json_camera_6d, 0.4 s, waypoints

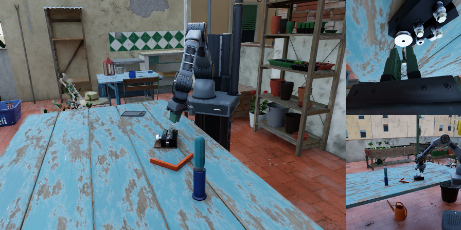R 8 18 1191, -22 84 49, -66 25 -71, 14. Base. Camera 1277, -3 -95 -32
{"arm": {"position": [0.008, 0.018, 1.191], "rotation": [0.718, 0.480, -0.504, -0.662, 0.245, -0.709], "gripper": 0.014}, "base": [0.000, 0.000, 0.000]}

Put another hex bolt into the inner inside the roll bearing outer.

{"arm": {"position": [0.009, 0.030, 1.194], "rotation": [0.718, 0.488, -0.496, -0.658, 0.247, -0.711], "gripper": 0.008}, "base": [0.000, 0.000, 0.000]}
